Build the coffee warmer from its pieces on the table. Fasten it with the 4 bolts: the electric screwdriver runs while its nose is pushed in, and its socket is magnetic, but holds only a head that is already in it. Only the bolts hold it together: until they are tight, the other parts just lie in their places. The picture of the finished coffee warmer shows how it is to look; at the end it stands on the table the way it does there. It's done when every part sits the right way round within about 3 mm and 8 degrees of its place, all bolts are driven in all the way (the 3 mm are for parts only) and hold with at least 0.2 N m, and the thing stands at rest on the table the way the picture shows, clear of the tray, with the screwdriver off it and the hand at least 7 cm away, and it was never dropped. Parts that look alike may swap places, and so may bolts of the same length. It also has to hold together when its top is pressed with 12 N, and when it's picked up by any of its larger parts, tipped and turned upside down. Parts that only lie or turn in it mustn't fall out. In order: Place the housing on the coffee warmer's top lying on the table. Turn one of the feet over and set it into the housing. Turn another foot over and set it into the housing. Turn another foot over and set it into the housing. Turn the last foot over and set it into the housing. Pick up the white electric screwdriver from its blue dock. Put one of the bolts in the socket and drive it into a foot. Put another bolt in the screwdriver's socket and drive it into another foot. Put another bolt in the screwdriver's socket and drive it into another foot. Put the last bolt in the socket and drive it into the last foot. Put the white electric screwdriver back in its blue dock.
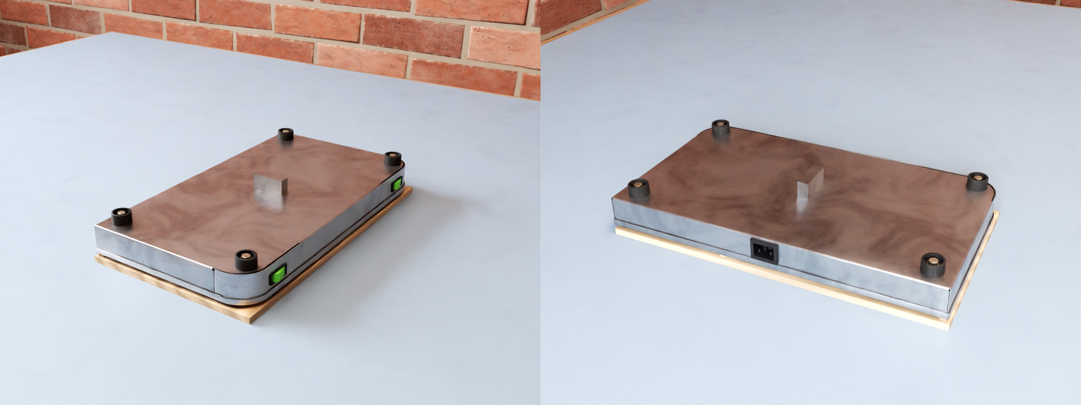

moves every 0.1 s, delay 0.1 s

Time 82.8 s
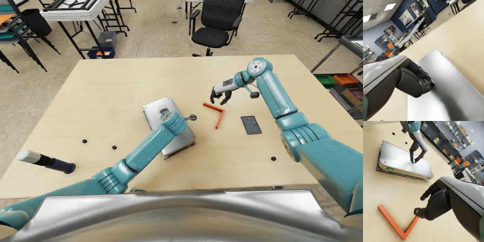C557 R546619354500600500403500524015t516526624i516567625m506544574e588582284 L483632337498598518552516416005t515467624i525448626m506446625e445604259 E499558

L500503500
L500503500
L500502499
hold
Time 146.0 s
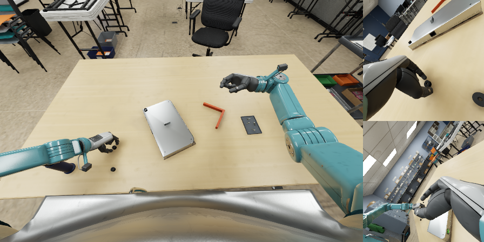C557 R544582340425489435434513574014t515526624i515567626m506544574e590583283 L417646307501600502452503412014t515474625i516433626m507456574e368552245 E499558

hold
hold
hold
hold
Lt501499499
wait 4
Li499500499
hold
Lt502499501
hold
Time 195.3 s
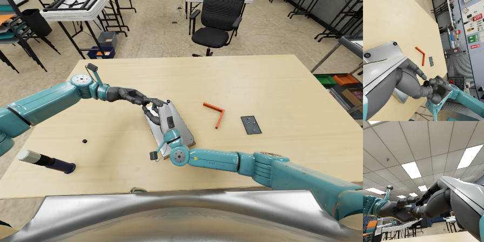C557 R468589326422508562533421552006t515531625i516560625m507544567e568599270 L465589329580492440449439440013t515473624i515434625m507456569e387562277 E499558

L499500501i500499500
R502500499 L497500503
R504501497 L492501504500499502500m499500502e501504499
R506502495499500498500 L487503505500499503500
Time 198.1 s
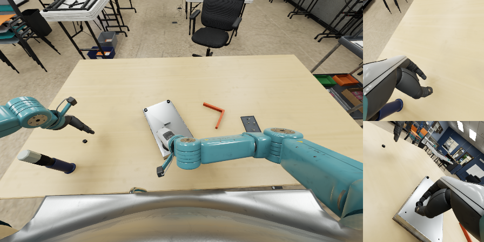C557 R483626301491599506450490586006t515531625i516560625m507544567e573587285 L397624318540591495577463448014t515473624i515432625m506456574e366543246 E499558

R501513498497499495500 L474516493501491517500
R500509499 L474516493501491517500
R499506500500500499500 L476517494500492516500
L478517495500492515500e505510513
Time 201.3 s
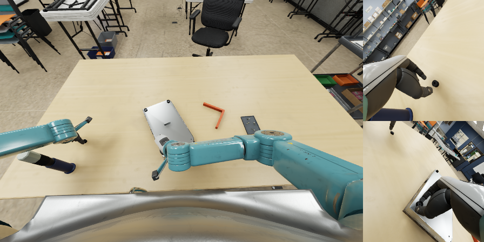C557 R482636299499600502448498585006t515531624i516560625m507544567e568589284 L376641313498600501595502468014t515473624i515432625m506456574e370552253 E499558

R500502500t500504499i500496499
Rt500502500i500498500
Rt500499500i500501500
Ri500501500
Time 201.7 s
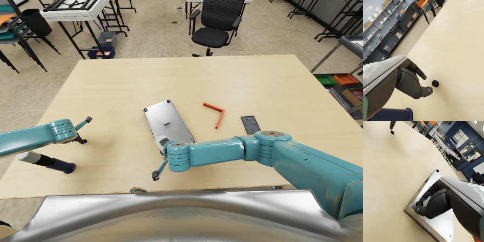C557 R481637299499600502448498585006t515531624i515561626m507544567e568590284 L376641313498600501595502468014t515473624i515432625m506456574e370552253 E499558

Rt500498500i500502500
Rt500498500i500502500
Rt500496500i500503500
Rt500498500i500504500m500500502
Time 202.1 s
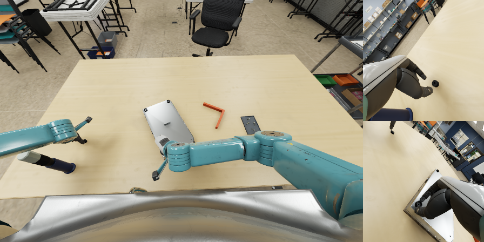C557 R482637299499600502448498585010t515529624i516563626m507544567e568590284 L376641313498600501595502468014t515473624i515432625m506456574e370552253 E499558

Rm500500505
hold
Rm499500505
Rm499500502
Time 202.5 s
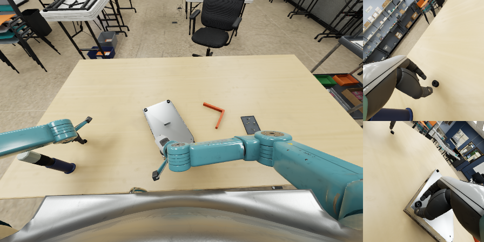C557 R482637299499600502448498585013t515527624i516567626m507543571e568590284 L376641313498600501595502468014t515473624i515432625m506456574e370552253 E499558

Rm499500502
Rm500500501
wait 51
L501502502
L502504504
L503506506
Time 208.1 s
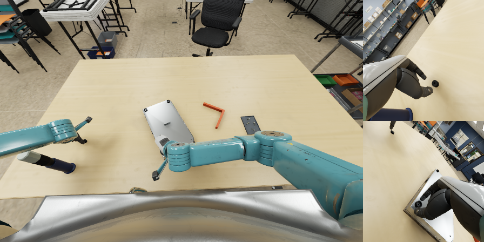C557 R482637299499600502448498585013t515527624i516567626m506543574e568590284 L376641313498600501595502468014t515473624i515432625m506456574e370552254 E499558

L503507506
L502509505
L500509502
L500508501
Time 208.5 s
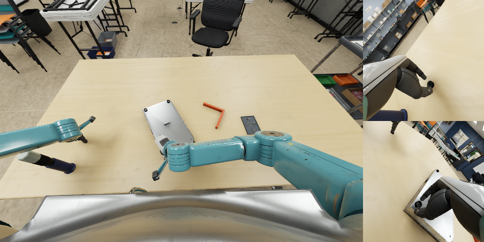C557 R482637299499600502448498585013t515527624i516567626m506543574e568590284 L377644316498600501595502468014t515473624i515432625m506456574e371554256 E499558

L500506500
hold
L500502500
L500503500
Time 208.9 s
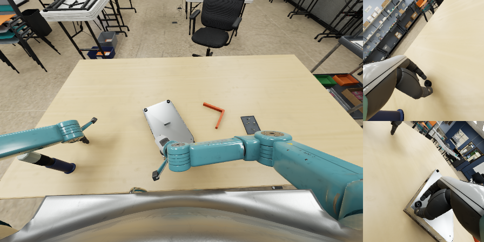C557 R482637299499600502448498585013t515527624i516567626m506543574e568590284 L377646316498600501595502468014t514473624i515432625m506456574e372556257 E499558

Lt501501500
hold
hold
hold
Lt502501501
hold
hold
hold
Lt502501500
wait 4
Lt503501501
L500502500
L500501500t502499500i500503500
Lt500495500i500505500
Lt500494500i500505500
Li500505500
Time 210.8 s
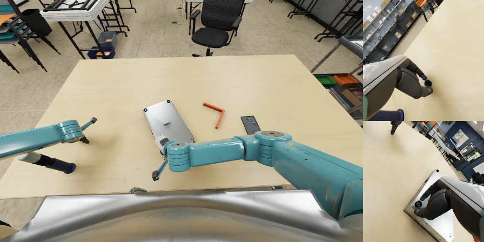C557 R482637299499600502448498585013t515527624i516567626m506543574e568590284 L377646316498600501595502468012t515473625i515435625m506456574e372556257 E499558

Lt501496499i500503499
Lt501493498i501506499m500500497
Lt501496499i500501500m500501500
Lt500495499i500502500
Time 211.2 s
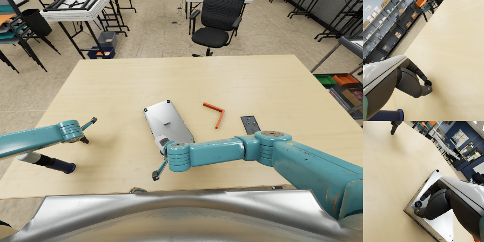C557 R481637299499600502448498585013t515527624i516567626m506543574e568590284 L377646316498600501595502468007t515470624i516440625m506456573e372556257 E499558

Lt501494499i501503499m500500498
Li501504499m500500497
hold
Lm500500497
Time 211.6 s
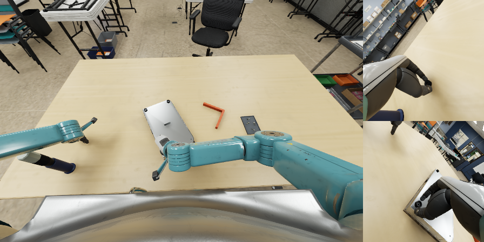C557 R481637299499600502448498585013t515527624i516567626m506543574e568590284 L377646316498600501595502468007t515470625i516440625m506457571e372556257 E499558

Lt501494499i500504499m500500497
hold
Lm500499498
hold
Li500503499
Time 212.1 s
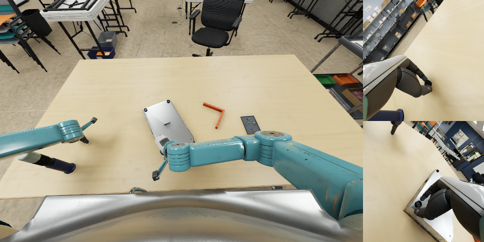C557 R481637299499600502448498585013t515527624i516567626m506543574e568590284 L377646316498600501595502468007t515470625i516440625m506456568e372556257 E499558

Lt501495499
Li500502499m500501501
hold
Li501503499
Lt501494499i501504499
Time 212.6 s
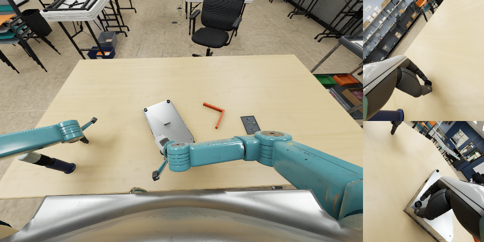C557 R481637299499600502448498585013t515527624i516567626m506543574e568590284 L377646316498600501595502468007t515470625i516440625m506456568e372556257 E499558

hold
Lm500500499
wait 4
Li500504499
hold
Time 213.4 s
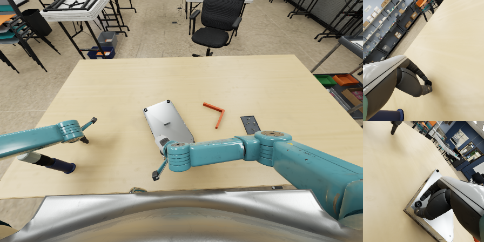C557 R481637299499600502448498585013t515527624i516567626m506543574e568590284 L377646316498600501595502468007t515470625i516440625m506456568e372556257 E499558

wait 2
Li500503499
hold
Lt501495499
Lm500500501
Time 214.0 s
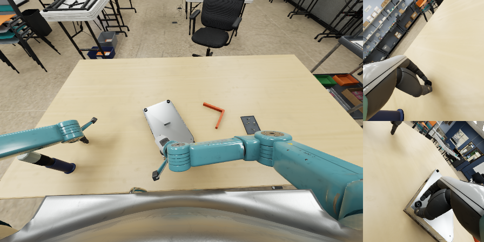C557 R481637299499600502448498585013t515527624i516567626m506543574e568590284 L377646316498600501595502468007t515470625i516440625m506457568e372556257 E499558

hold
Lt501494498
Li501504499
Lm500500499
Lt501494499
hold
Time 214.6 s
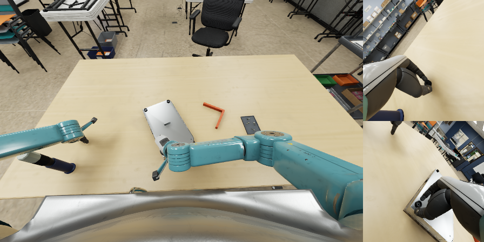C557 R481637299499600502448498585013t515527624i516567626m506543574e568590284 L377646316498600501595502468006t515469624i516440625m507457568e372556257 E499558

hold
hold
hold
R500498500 L500499500
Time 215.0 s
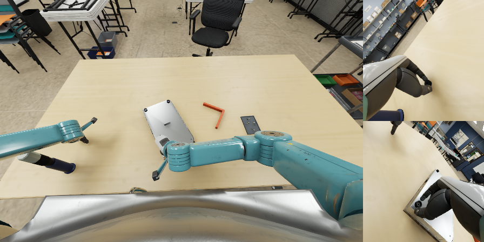C557 R481637299499600502448498585013t515527624i516567626m506543574e568590284 L377646316498600501595502468006t515469625i516440625m507457568e372556257 E499558

R500495500 L500496500
R502491499499499501500 L504490501500500498500
R504488497499498503500t500499500i499501499e509495504 L510486501500500495500
R508487493498497506500t500496500i499504499 L520484501499501492500
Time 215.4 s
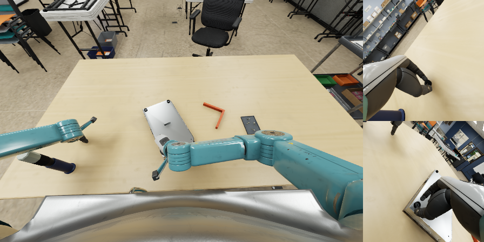C557 R482635298499600501448498585013t515527624i516567626m506543574e569589284 L378644316499600501595501468006t515469625i516439625m507457568e371555256 E499558

R513488490497495509500 L528484501498501488500
R518490486495494512500i500503500 L535485501498501485500
R519493485494493513500 L541486501498502482500
R515496489495494510500 L544488502498502481500e499493502
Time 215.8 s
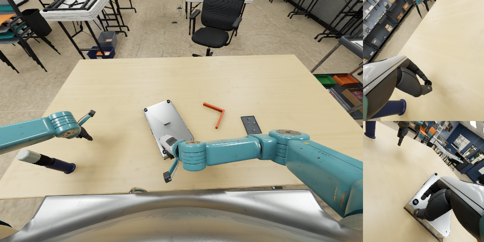C557 R486630294486599497443495582018t515524624i515570625m506543574e581587283 L389638316515599499593486467006t515469625i516439625m507457568e370552255 E499558

R507498495498497505500 L543488502498502481500
L530492501499501487500
L512497500499501494500
hold
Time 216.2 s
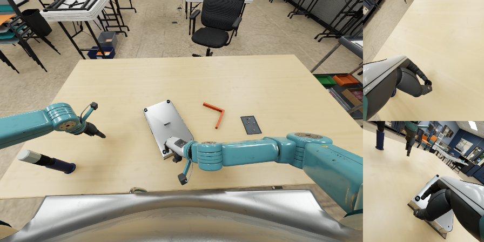C557 R490629291478597492439493579019t515523624i515570625m506543574e589586280 L406633317538592496586463465006t515469625i516439625m507457568e370550256 E499558

hold
L500500500
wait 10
Lt500495499i500505499
hold
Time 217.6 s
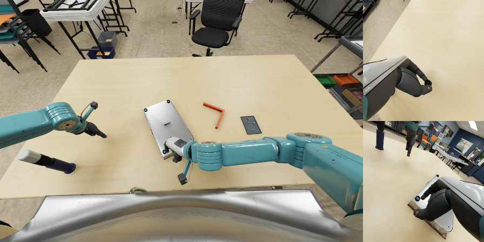C557 R490629291478597492439493579019t515523624i515570625m506543574e589586280 L407633316539592495585462465006t515469625i516439625m507457568e370550256 E499558

hold
Lt501496499
Lt501497499i501504499
Lt500497499i500503499m500500501
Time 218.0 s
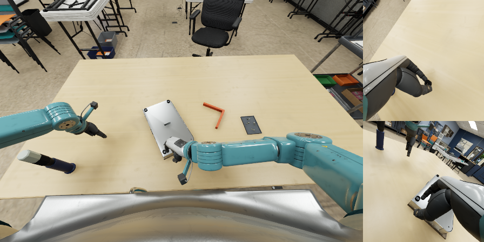C557 R490629291478597492439493579019t515523624i515570625m506543574e589586280 L407633316539592495585462465006t515469625i515439626m507457568e370550256 E499558

Lt500498499i500502499m500500502
hold
Lt500497499i501503499m500500502
Lt500495499i501505499m500500501
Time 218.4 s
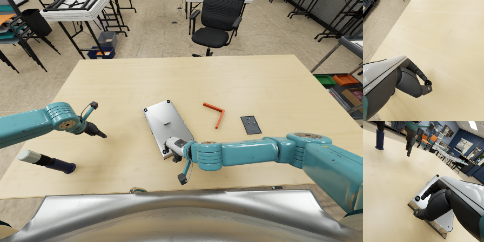C557 R490629291478597492439493579019t515523624i515570625m506543574e589586280 L407633316539592495585462465007t515469624i515439625m507457569e370550256 E499558

Lm500500499
hold
Lm500499498
Li500505498
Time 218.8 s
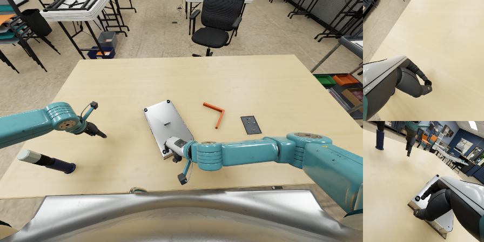C557 R490629291478597492439493579019t515523624i515570625m506543574e589586280 L407633316539592495585462465006t515469624i516439625m507457569e370550256 E499558

hold
hold
hold
hold
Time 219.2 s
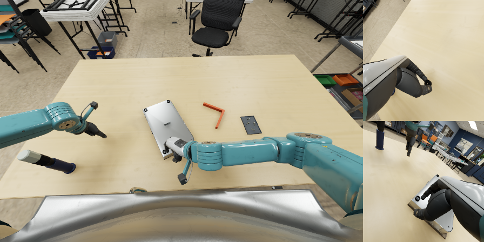C557 R490629291478597492439493579019t515523624i515570625m506543574e589586280 L407633316539592495585462465006t515469624i516440625m507456567e370550256 E499558

Lm500500499
hold
hold
hold
hold
hold
hold
hold
hold
hold
hold
hold
hold
hold
hold
hold
hold
hold
hold
hold
Lt500495499
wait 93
R500500500500500501500
R501499501499501502500 L504498501500500498500
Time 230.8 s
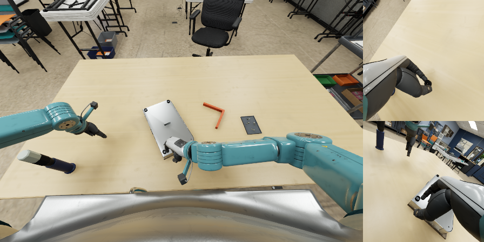C557 R490629291478597492439493579019t515523624i515570625m506543574e589586280 L407633316539592495585462465007t515469625i516440625m507456567e370550256 E499558

R502496503499502504500 L509495502499499495500
R502492506498504507500 L515491502498499491500
R503489509497506510500 L520489502497499488500
R503485512496507512500 L525486502496499485500
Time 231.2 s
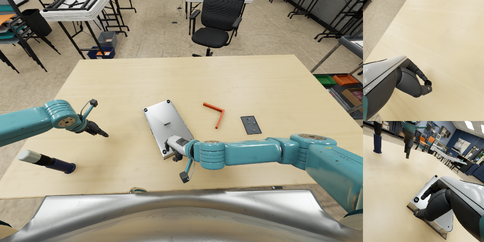C557 R490627292472595491442490581019t515523624i515570625m506543574e592586278 L411631317546589494583455466007t515469625i516440625m507456567e370550256 E499558

R504483513495508514500e517496493 L530484503495498483500
R504482513495508515500 L532483503495498482500
R504482513495508515500 L532482503496498482500
R503483513495508515500 L531481503496498482500
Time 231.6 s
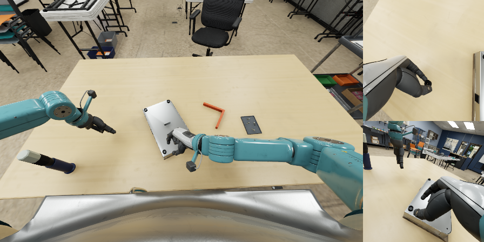C557 R491619297453587489454486587019t515523624i515570625m506543574e599584275 L424624318565575490571435472006t515469625i516440625m507456567e370549258 E499558

R504484512495508515500 L531481502495498482500
R504485512495509515500 L531482502495498481500
R504484512495509515500 L532483501496498481500e503501506
R504484512496509515500 L532484501496498482500
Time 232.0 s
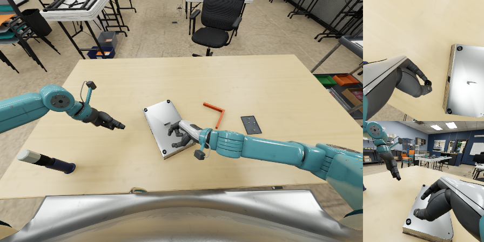C557 R492612303434574490468484593019t515523624i515570625m506543574e603585269 L438615318583555488552417479006t515469625i516440625m507456567e371550260 E499558

R504484512496508516500 L531484502496499482500
R503485512495508516500 L532484503495499482500
R502485513495509515500 L532484503495498482500
R502484513495509515500 L533484502495498482500
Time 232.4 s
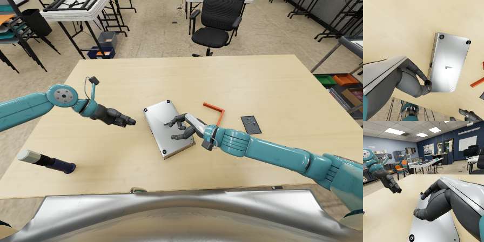C557 R493604308418557494483485597019t515523624i515570625m506543574e605587262 L451607319594531487529405486006t515469625i516440625m507456567e373552263 E499558

R503484513495509515500 L532484502496498482500
R503484513496508515500e494511486 L533484502496498481500
R502484512496508515500 L533485502496498482500
R499486511496508513500 L530486502496498484500
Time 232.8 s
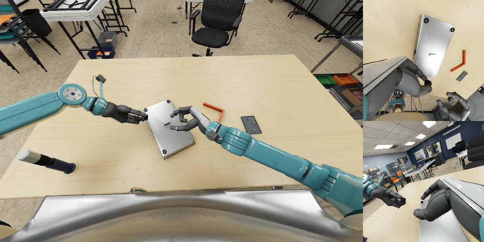C557 R494597314407537502498490599019t515523624i515570625m506543574e603592256 L466600320599504488503400493006t515469625i516440625m507456567e376557266 E499558

R495489509496507511500 L525488502496498486500
R492493507497505508500 L517491501497499490500
R490497504499503505500 L511495501499499493500
R491500502
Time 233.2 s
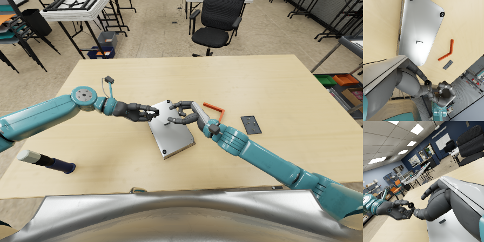C557 R492591318403522509509496600019t515523624i515570625m506543574e596598252 L476594321598484491484401498006t515469625i516440625m507456567e380563268 E499558

R493501501 L502500500
R496501500
hold
hold
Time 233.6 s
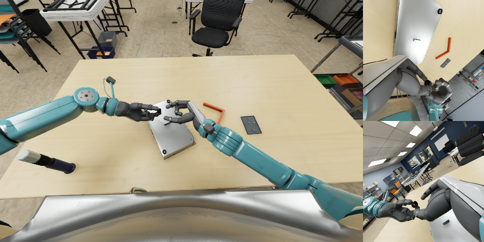C557 R489591319403520511510496599019t515523624i515570625m506543574e593600251 L478593321598481492481402498006t515469625i516440625m507456567e381564268 E499558

R500500500
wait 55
Rt500503500i500498500
R499500501i500499500
R497500502t500505499i500497499m500500498
R494500503t500505499i500496499m500500497
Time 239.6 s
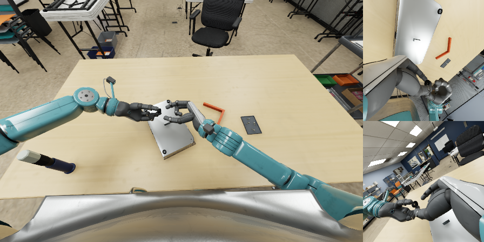C557 R489591319403520511510496599017t515525624i515570625m506543574e592600251 L478593321598481492481402498006t515469625i516440625m507456567e381564268 E499558

R492500503m500500497
R491500503i500498500m500500497
R491500503m500500497
R492500503m500500497
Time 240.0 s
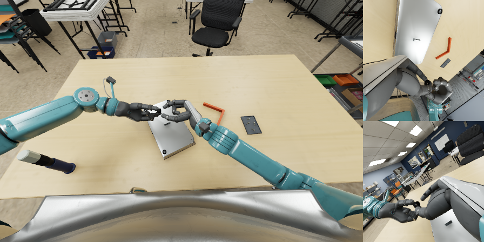C557 R486591320403520510510496599010t515529623i515566624m506543571e589601253 L478593321598481492481402498006t515469625i516440625m507456567e381564268 E499558

R493501502t500501500i500499500
R494501501
R496501501i500499500
Rt500496501i500502501m500500503
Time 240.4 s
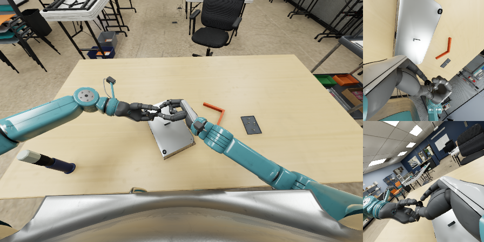C557 R483592321403520510510496599009t515530623i516565624m506543568e586602254 L478593321598481492481402498006t515469625i516440625m507456567e381564268 E499558

hold
Rt500500501i500500501m500500506
Rt500504500i500496500
Rt500505500
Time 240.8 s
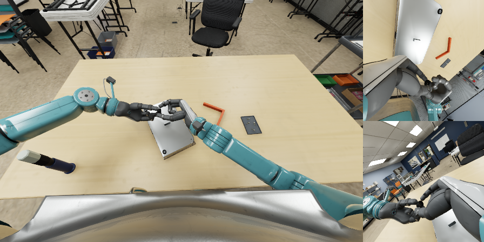C557 R482592321403520510510496599013t515527624i516567625m506543571e586602254 L478593321598481492481402498006t515469625i516440625m507456567e381564268 E499558

Rt500505500i500495500
Rt500504500i500496500
Rt500499500i500495500
Rt500502499i500497499
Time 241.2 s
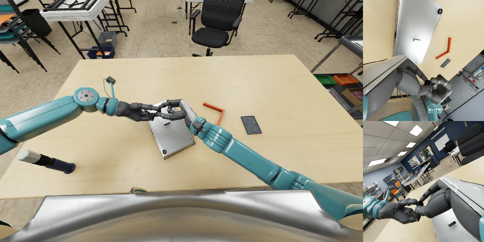C557 R482592321403520510510496599006t515532625i516563626m506543574e586602254 L478593321598481492481402498006t515469625i516440625m507456567e381564268 E499558

Rt500505498i500496498m500500497
Rt501508498i501496498
Rm500500497
Rm500500497
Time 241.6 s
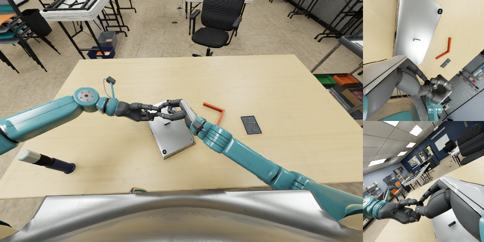C557 R482592321403520510510496599006t515532624i515561625m507543572e586602254 L478593321598481492481402498006t515469625i516440625m507456567e381564268 E499558

Rt500505499i500495499m500500497
Rm500500497
hold
Ri501495499
hold
